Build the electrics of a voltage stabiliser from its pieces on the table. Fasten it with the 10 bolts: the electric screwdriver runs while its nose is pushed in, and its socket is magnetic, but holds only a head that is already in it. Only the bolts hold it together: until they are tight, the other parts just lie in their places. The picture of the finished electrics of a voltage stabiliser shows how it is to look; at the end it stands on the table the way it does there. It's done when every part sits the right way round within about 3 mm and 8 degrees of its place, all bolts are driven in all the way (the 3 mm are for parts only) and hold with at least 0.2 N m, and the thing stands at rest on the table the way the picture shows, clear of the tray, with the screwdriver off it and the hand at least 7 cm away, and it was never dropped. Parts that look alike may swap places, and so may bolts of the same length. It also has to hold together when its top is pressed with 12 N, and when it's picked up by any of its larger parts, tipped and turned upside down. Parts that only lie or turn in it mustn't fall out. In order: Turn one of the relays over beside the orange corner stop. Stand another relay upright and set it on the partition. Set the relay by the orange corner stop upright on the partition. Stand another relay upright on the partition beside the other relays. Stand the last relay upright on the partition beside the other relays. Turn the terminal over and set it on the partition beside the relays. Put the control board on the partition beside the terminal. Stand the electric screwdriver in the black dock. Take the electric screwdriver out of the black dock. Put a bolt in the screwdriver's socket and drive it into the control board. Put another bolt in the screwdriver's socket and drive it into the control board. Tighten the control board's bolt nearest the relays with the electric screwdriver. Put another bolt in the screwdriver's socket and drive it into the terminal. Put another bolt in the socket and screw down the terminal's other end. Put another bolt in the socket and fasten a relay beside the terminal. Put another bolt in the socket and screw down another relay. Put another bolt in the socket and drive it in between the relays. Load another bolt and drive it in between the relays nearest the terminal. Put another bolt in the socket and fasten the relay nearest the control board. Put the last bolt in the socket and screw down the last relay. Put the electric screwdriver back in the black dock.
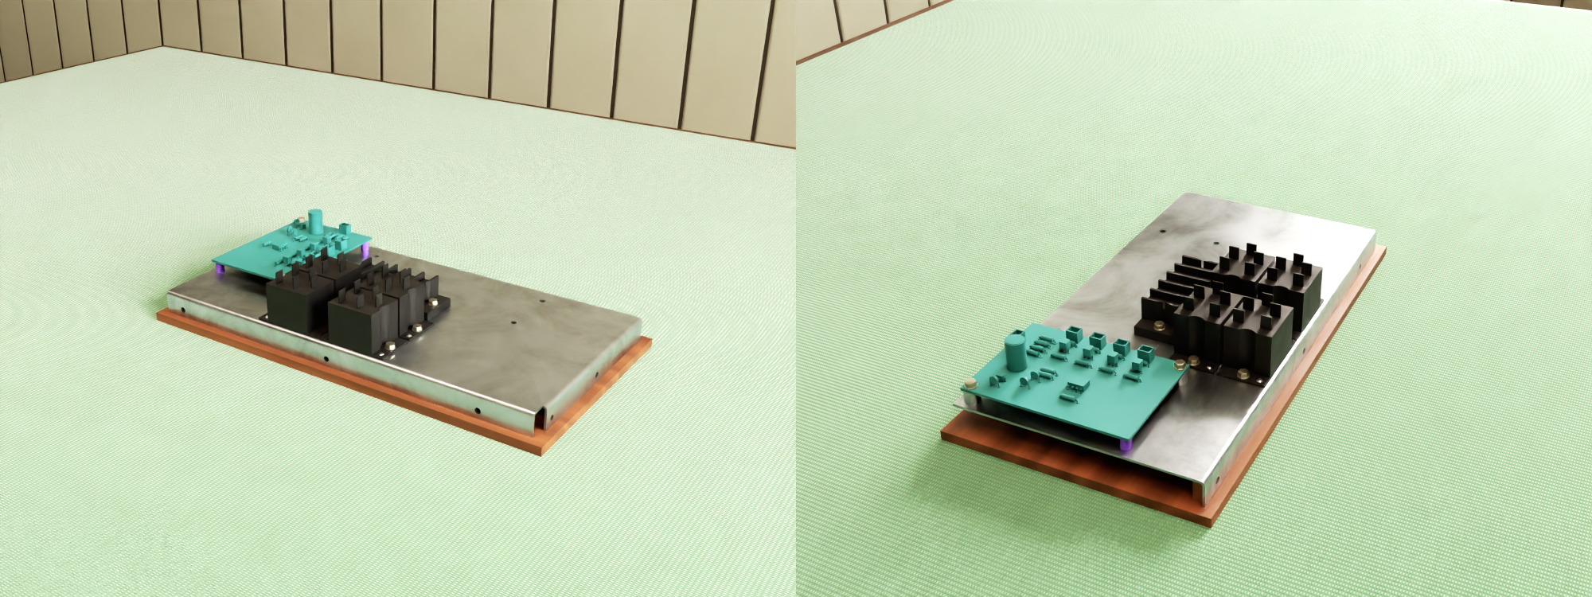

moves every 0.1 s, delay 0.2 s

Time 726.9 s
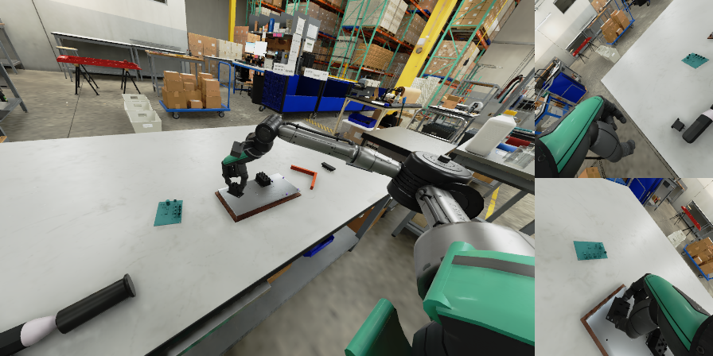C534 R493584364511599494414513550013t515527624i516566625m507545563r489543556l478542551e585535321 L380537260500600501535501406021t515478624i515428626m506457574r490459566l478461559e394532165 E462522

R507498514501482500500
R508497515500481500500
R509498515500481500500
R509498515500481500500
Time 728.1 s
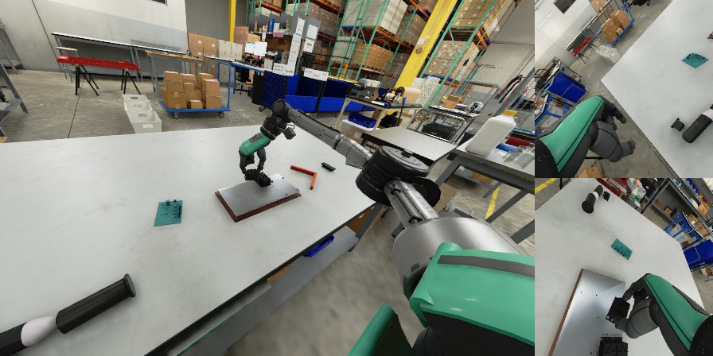C534 R505582384511599504405512471013t515527624i516566625m507545563r489543556l478542551e570537327 L380537260500600501535501406021t515478624i515428626m506457574r490459566l478461559e394532165 E462522

R505520507501484499500
R503521503500489499500
R501520501
R500517500500498500500
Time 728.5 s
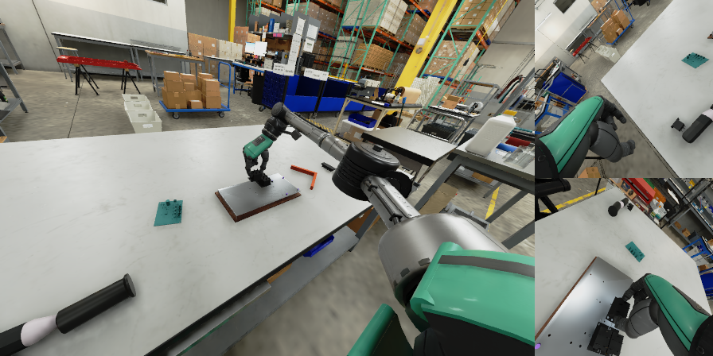C534 R508586390510599507414512450013t515527624i516566625m507545563r489543556l478542551e558538329 L380537260500600501535501406021t515478624i515428626m506457574r490459566l478461559e394532165 E462522

R501511499
R501505500501500500500
hold
hold
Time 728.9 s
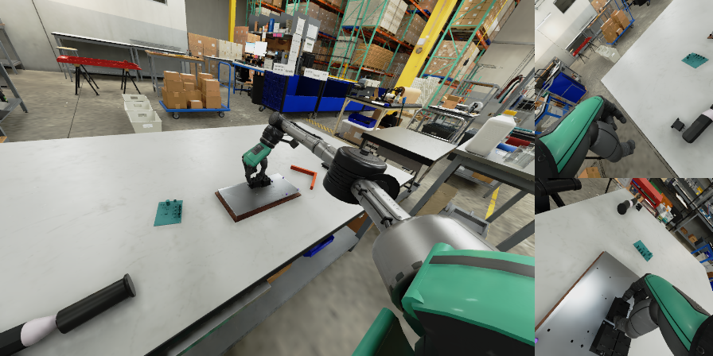C534 R508594390510599507418512443013t515527624i516566625m507545563r489543556l478542551e555541329 L380537260500600501535501406021t515478624i515428626m506457574r490459566l478461559e394532165 E462522

R500499499
hold
hold
hold
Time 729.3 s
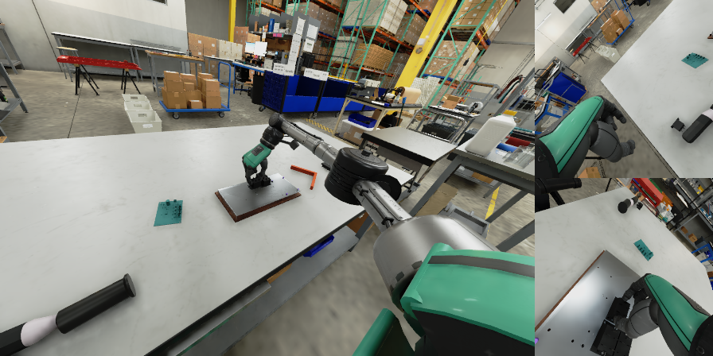C534 R509595390510599508418512444013t515527624i516566625m507545563r489543556l478542551e556541329 L380537260500600501535501406021t515478624i515428626m506457574r490459566l478461559e394532165 E462522

hold
Rt502515496
hold
hold
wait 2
